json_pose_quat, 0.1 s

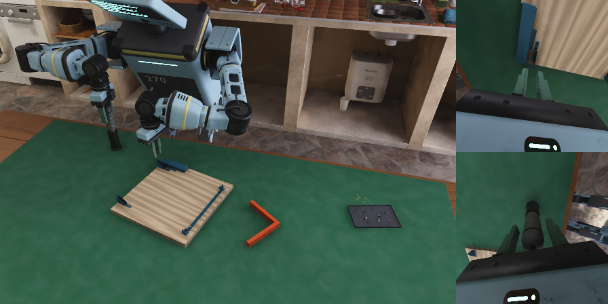R 371 -145 157, 0 0 -100, -98 -18 0, 56. L 453 91 82, 0 0 -100, 97 -23 0, 17. Base. Camera 1396 659 889, -76 -23 -60, -28 96 -1
{"right": {"position": [0.371, -0.145, 0.157], "rotation": [0.001, 0.767, -0.642, 0.001], "gripper": 0.056}, "left": {"position": [0.453, 0.091, 0.082], "rotation": [0.002, -0.784, -0.620, 0.000], "gripper": 0.017}, "base": [0.000, 0.000, 0.000]}

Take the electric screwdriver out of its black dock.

{"right": {"position": [0.371, -0.144, 0.146], "rotation": [0.000, 0.767, -0.642, 0.002]}}
